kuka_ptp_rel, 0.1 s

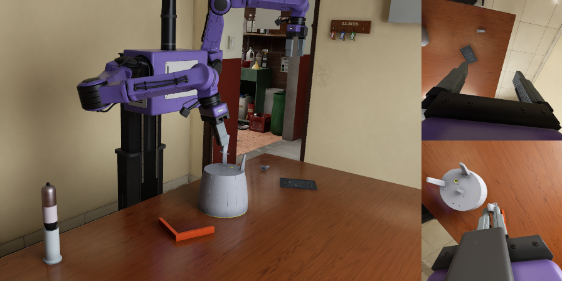R joints 71 64 117 108 57 99 122, 524 -245 274, 21 25 -94, 92 -37 11, 10. L joints 170 -10 -40 93 47 -104 -8, 405 427 522, 0 0 -100, 1 100 0, 94. Torso joints 789. Base. Camera 1288 -1297 619, -59 77 -26, 79 62 4

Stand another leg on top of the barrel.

R: PTP_REL {A1 -0.03, A2 0.11, A3 -0.13, A4 0.07, A5 0.88, A6 0.13, A7 -1.99}
R: GRIP(8.3)
